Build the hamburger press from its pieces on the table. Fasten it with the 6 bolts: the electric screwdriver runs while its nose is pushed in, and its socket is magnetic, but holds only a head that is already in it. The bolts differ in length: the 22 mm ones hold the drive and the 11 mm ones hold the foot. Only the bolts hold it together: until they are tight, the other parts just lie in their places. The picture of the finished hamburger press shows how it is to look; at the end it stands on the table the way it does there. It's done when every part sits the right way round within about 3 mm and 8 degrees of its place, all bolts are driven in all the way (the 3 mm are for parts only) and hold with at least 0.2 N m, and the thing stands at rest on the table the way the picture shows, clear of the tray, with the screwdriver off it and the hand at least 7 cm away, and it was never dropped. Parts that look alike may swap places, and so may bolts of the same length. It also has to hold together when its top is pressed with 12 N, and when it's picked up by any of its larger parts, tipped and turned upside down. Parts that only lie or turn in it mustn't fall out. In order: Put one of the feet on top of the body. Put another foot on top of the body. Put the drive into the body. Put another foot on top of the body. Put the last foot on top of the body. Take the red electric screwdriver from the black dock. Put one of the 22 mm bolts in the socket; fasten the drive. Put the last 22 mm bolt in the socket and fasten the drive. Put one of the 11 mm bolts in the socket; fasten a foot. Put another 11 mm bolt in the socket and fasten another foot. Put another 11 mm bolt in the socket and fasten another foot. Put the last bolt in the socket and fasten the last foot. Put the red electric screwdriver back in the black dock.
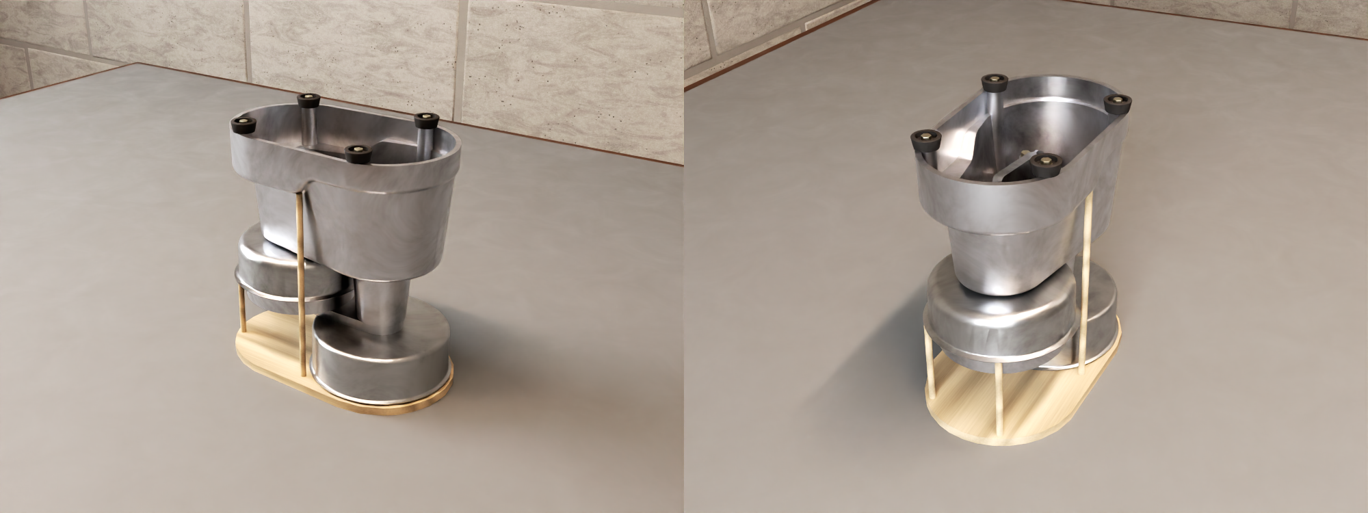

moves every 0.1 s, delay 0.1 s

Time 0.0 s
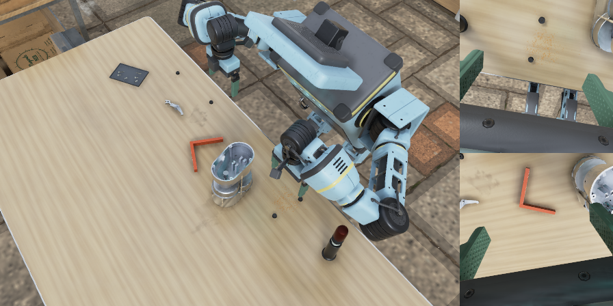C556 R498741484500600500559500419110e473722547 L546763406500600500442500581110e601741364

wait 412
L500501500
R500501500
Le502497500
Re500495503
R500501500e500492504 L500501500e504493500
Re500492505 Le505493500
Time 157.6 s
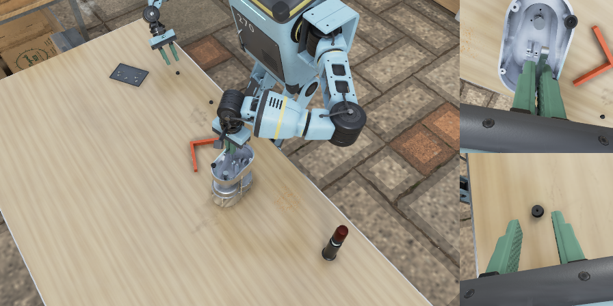C556 R442818590539574445419500442034e448726670 L504767436500600500423499563005e580716423

hold
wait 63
L500504500
L501511500
L501519500
L500525499
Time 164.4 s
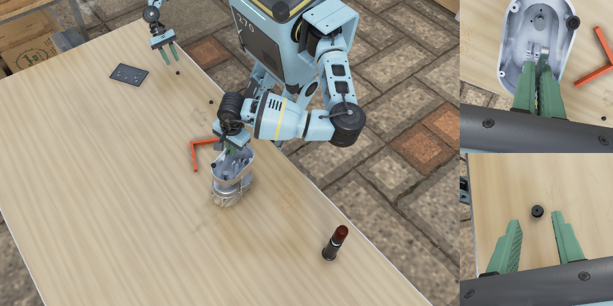C556 R442818590539574445419500442034e448726670 L504771436500600500423500563005e580717423

L500529499
L501530500
L501526500
L500519500
L500511500
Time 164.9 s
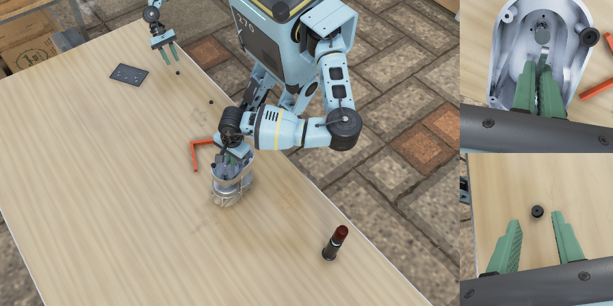C556 R442818590539574445419500442034e448726670 L504785436500600500423500563005e580722423

hold
L501501500
L501500500500500499500
hold
hold
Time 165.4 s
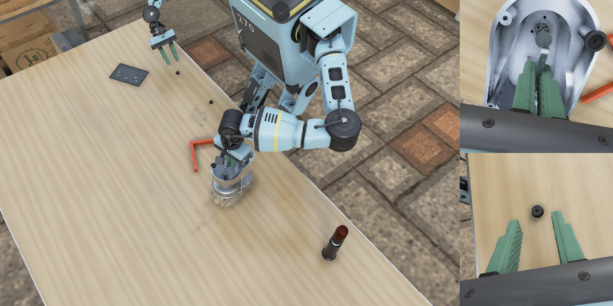C556 R442818590539574445419500442034e448726670 L504787436500600500423500563005e580723423

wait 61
L500501500
L500503500
L499504501
L500505501
L500506500e499498500
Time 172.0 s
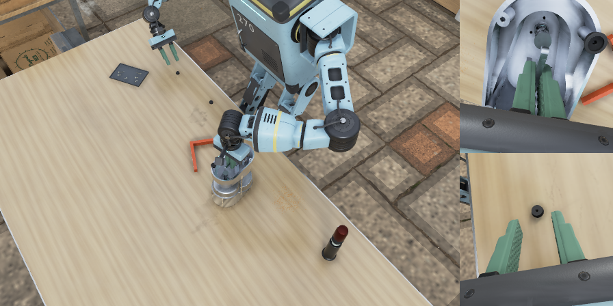C556 R442818590539574445419500442034e448726670 L504789436500600500423500563005e579724423

L500506500
L499504501
L500505501
L500505500
L500506500
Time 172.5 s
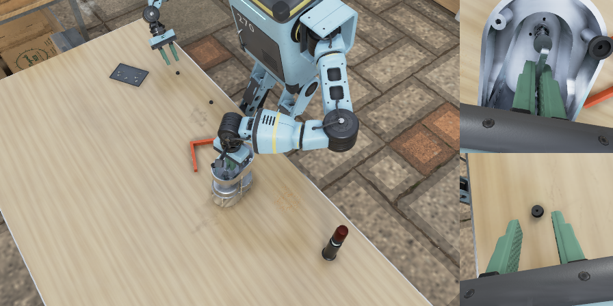C556 R442818590539574445419500442034e448726670 L504791436500600500423500563005e579724423

L500506500
L500505499
L500504500
L500503500
hold
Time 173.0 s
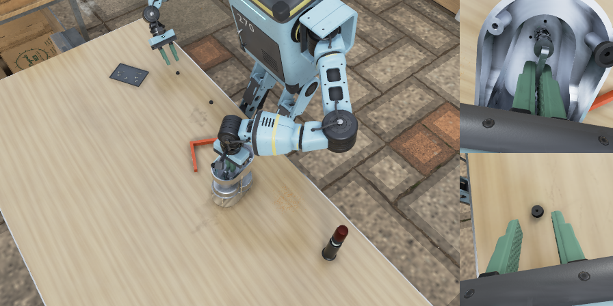C556 R442818590539574445419500442034e448726670 L504794436501600501423500564005e579725423

L500500500
hold
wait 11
L500500500500500500514
L500500500499500500513
hold
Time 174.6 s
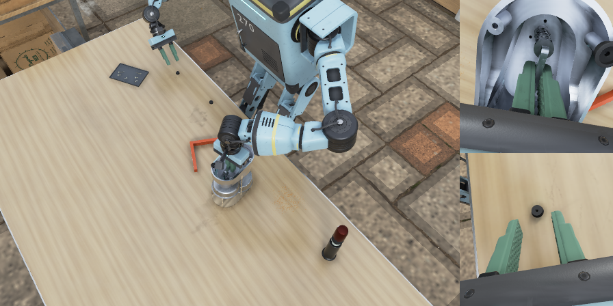C556 R442818590539574445419500442034e448726670 L504794436501600500423500563018e579725423

hold
L500499500
L500491500
L500482500
L500474500
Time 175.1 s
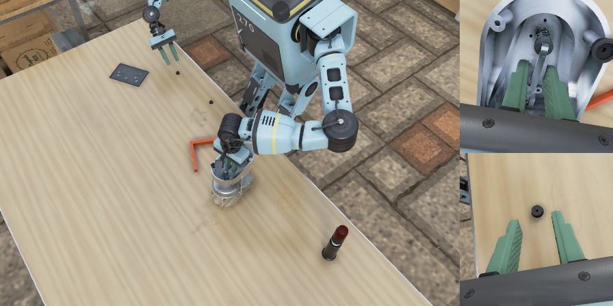C556 R442818590539574445419500442034e448726670 L504790436500600499423501563018e579724423

L500470500
L500471500
L500477500
L500486500
L500495500
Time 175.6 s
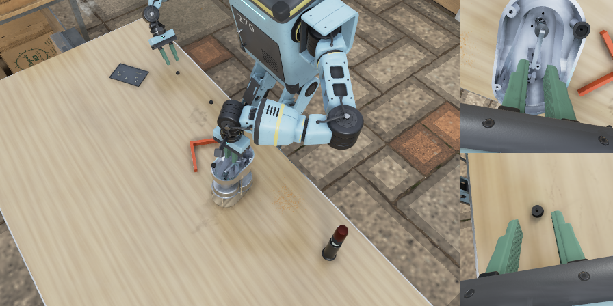C556 R442818590539574445419500442034e448726670 L504777436500600499423501563018e580719423

L500499500
hold
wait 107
R501501499
R504506495
R507512491
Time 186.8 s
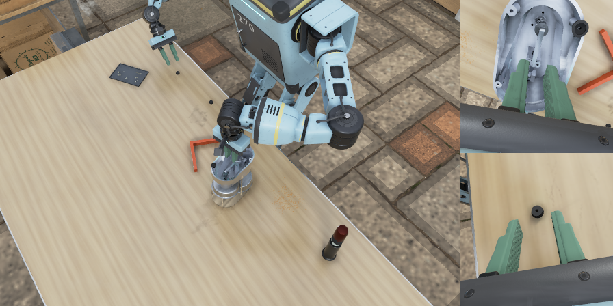C556 R443819589539574445419500442034e448727669 L504776436500600499423501563018e580719423

R509516489
R509517488
R508514489
R506509492
R503505496
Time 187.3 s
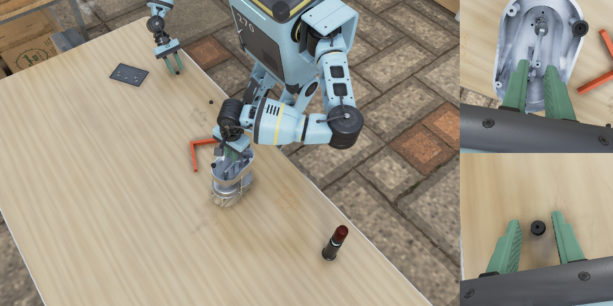C556 R447827583539574445419500442034e447734666 L504776436500600500423501563018e580719423

hold
hold
R500499500500500500466
hold
R500500500
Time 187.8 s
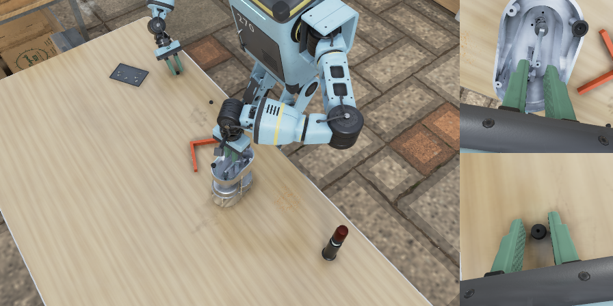C556 R447827583539574445419500442017e447735666 L504776436500600499423501563018e580719423

hold
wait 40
R500499500 L500500500501500500514
R500492500 L499498502501500501500
R499483500 L497496505502500502500
R500469498501501499500 L493492511505499504500
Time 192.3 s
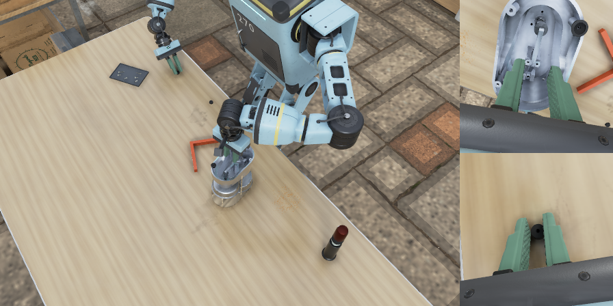C556 R447825583539574445419500442016e447732667 L504776437500600501423499563032e580719423

R501457495502503496500 L489490517507498505500
R503454485506511487500 L486487521509498506500
R506458474510521477500 L484484525510498507500e497496500
R507464467513525471500 L483483525511498508500
R507467464516527468500 L483483525511499508500
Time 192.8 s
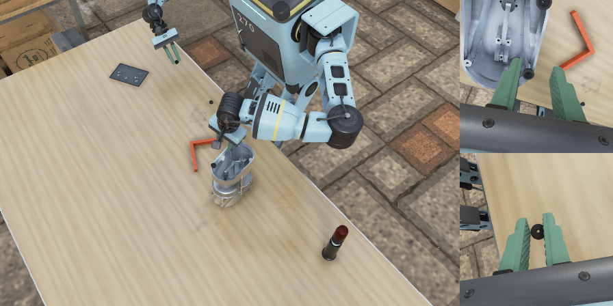C556 R449803574544570444411527463016e446726667 L497769447488598516422481559032e579718423

R508469464518527467500 L484485525511498507500
R508467463519527466500 L484482525511498507500
R508468463520526466500 L484482525511498507500
R508468463522524466500 L484483525511498507500
R508467462523523465500e483509473 L483483525511498507500
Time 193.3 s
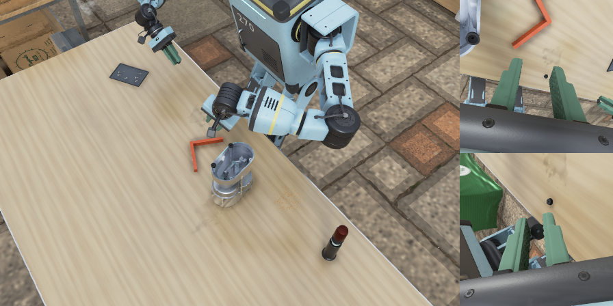C556 R453785554557557441443579522016e439735657 L488759461475590535424459550032e576719423

R508465460525523464500 L483481526512499508500e494500500
R508464460526522464500 L483481527512498508500
R508464461527520464500 L483481526512498508500
R509465461528518463500 L484482527512499507500
R509465461529517463500 L483480526512499507500
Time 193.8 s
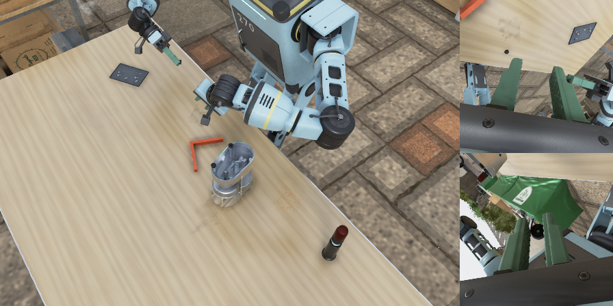C556 R457766533568542440518569570016e430737639 L479749476462576553429439536032e571721423

R508465461529516464500 L483480525512498507500
R508464461530514463500 L483481525512498507500
R507466463529512465500 L485482524512499507500
R506470468527510469500 L487484521511499506500e491504501
R505476474522507475500 L489485518509499505500
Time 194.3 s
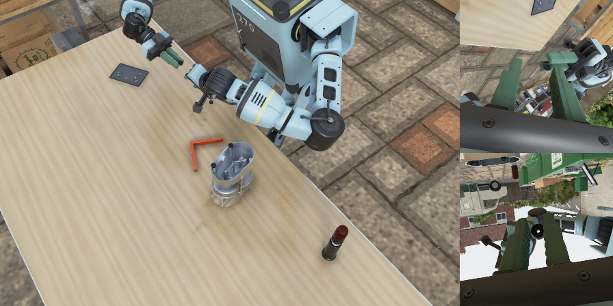C556 R461746511576525440563496578016e423734620 L470739490452557567437425519032e566724424

R503482480516505481500 L491488515507499504500
R502488487510503488500 L493491511505499503500
R501495494505501494500 L496495506503500502500
L498497503
R500500500 L499499501501500501500
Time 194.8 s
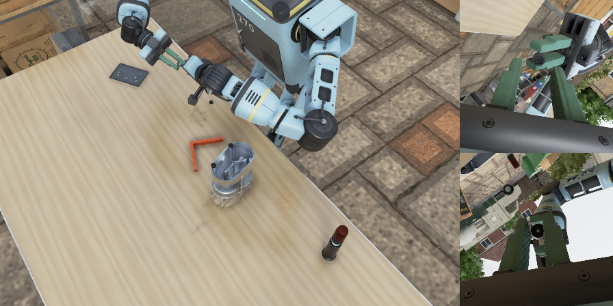C556 R463739504578519440562463569016e422732614 L467733496449547572441420511032e562726425

hold
hold
L501500500
hold
hold
hold
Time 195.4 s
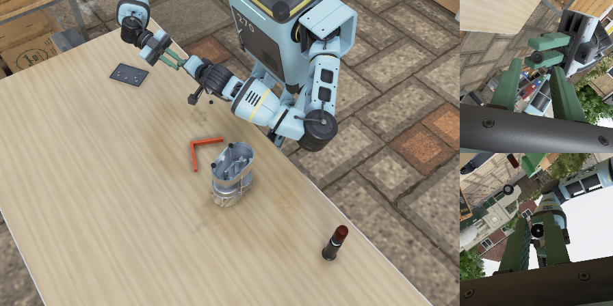C556 R463739504578519440562463569016e422732614 L467733496448546572442419510032e563726425

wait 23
L497502503
L493505509500501499500
L491507513
L490508514500501499500
L492506511
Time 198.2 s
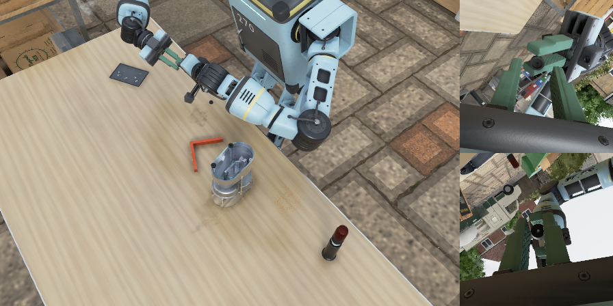C556 R463739504578519440562463569016e422732614 L463736501450547573441420511032e557727426

L495504507
L497502504
hold
hold
L500500500500500500468
hold
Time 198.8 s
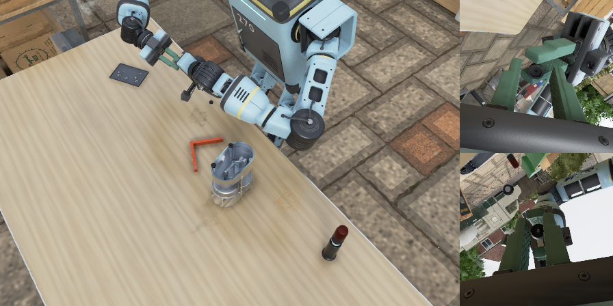C556 R463739504578519440562463569016e422732614 L462737503450547573440420511032e555728427

hold
hold
hold
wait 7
R500500500500500500516
hold
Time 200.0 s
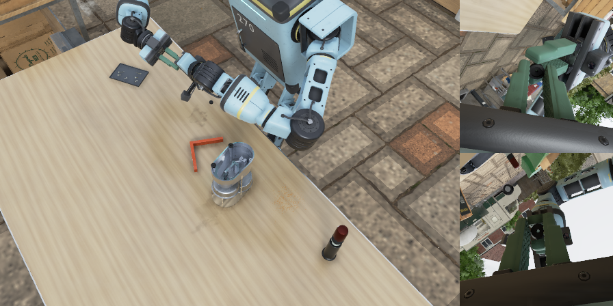C556 R463739504578518440562463569016e422732614 L462737503450547573440421511016e555728427

hold
hold
hold
R495499503
R489498508
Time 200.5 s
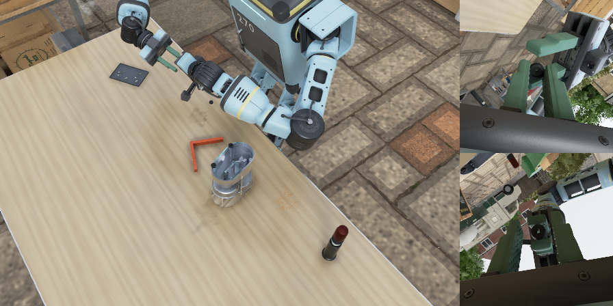C556 R462739504578518440562463569032e422732614 L462737503450547573440420511016e555728427

R482496513
R479495516
R482496513
R490498507
R496499503
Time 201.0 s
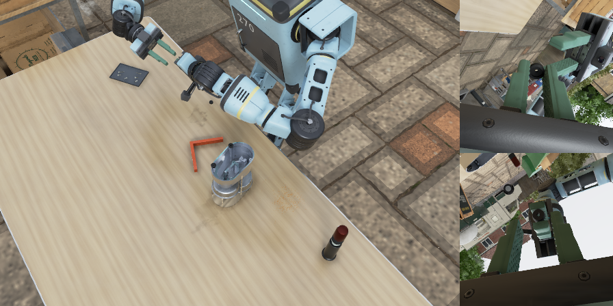C556 R453737511578518440562463569032e422731620 L462737504450547573440420511016e555728427

hold
hold
R500500500
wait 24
R500501500499500501505 L501501498499500501500
R502506502496499505500e500498502 L504504493495503503500
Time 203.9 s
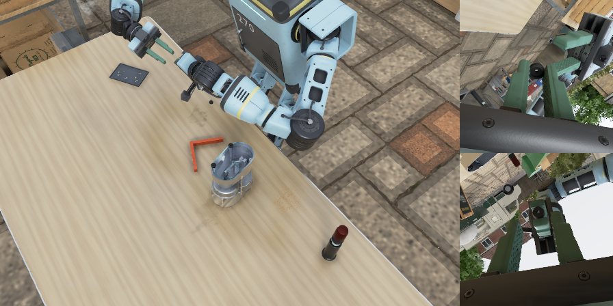C556 R453737511578519440562464569037e422731620 L462737503450547573441420511016e555728427

R504512505490497511497 L507507486490506505500
R507522510481493520500 L513512475481512510500
R510531513475490528500 L519518465474518514500
R512534515471488532500 L522521459470523515500e520494495
R512535515469486533500 L523522455468526514500
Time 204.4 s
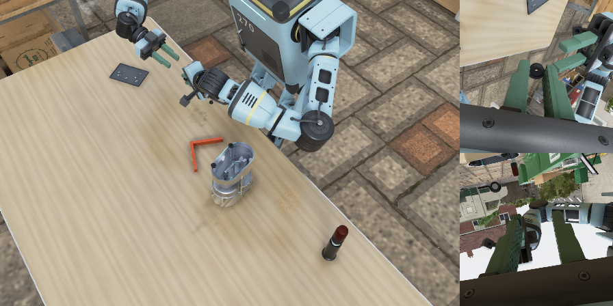C556 R457748516576528442558510581034e424734623 L468744490455561566462421548016e561727425

R511537515469485532500 L524523454469528513500
R511537515470483532500 L524522454470530512500
R512538515470481533500 L525523453471532511500e517494498
R512538515471480532500 L525522453472534509500
R512538516471479531500 L525521454473535506500
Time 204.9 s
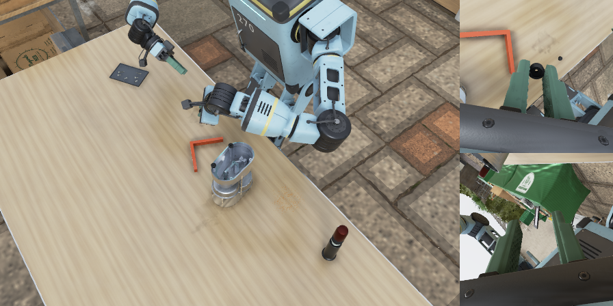C556 R464771525572544446497579561034e429744631 L483757462470585543527464589016e573724423

R511537516472478531500 L525521455475536504500
R511537516472476530500 L524521455477538503500
R511536516473474529500e507507507 L524521454478538501500
R512536516474473529500 L524521454479539499500
R511535515474473529500 L523520456481538497500
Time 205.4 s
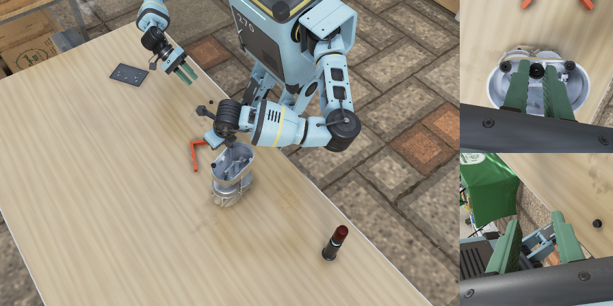C556 R470791533566558452434575500034e433749636 L496768437488598518583500555016e579723423

R512537516475471528500 L520519461485534495500
R511536515476469527500 L516513468488527495500e504497500
R511536514477469526500 L511510478492519496500
R510534514479470524500 L507506487495512498500
R509528512482474520500 L504504494497507499500
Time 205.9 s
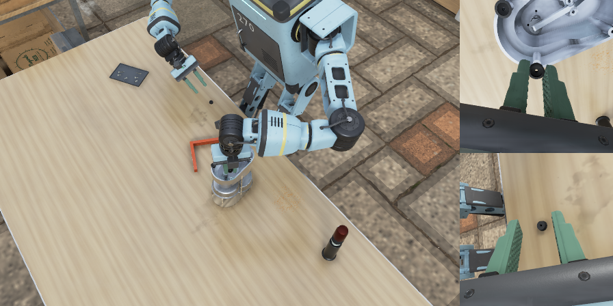C556 R477811541559570460428522434034e437755638 L504776421499600501599501513016e581723423

R507521509487479515500 L501501498
R505514506492487509500
R502507504496493505500
R500503502
hold
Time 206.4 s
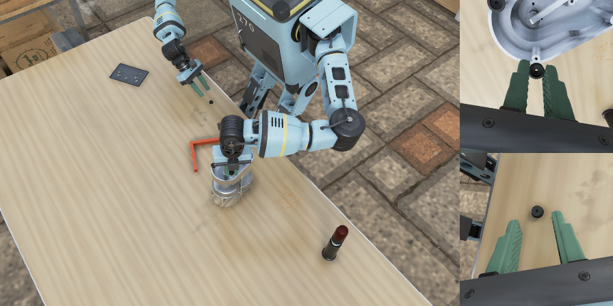C556 R479818544555574462444500417034e439757639 L504776421499600500599501510016e581723423

hold
hold
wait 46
L500504500
L500510499
L500514499
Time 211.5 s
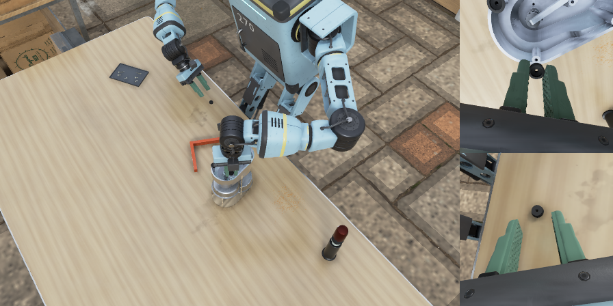C556 R479818544556574463443501418034e439757639 L504778421499600500599501510016e581724423

L500514499
L500511500
L500507500500500499500
hold
hold
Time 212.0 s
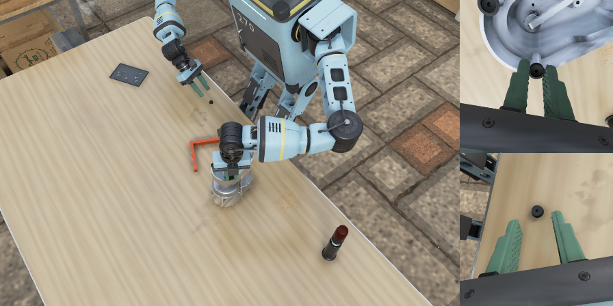C556 R479818544556574463443501418034e439757639 L504783421500600500599500510016e581725424

hold
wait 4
L500500500500500500515
L500500500500500500512
hold
hold
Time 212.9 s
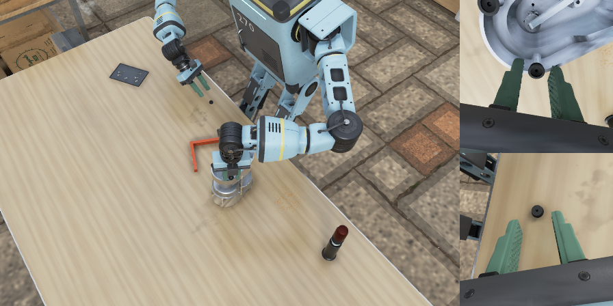C556 R479818544556574463443501418034e439757639 L504783421500600500599500510028e581725424

hold
L500494500
L500486500
L500480499
L500479500
L500484500
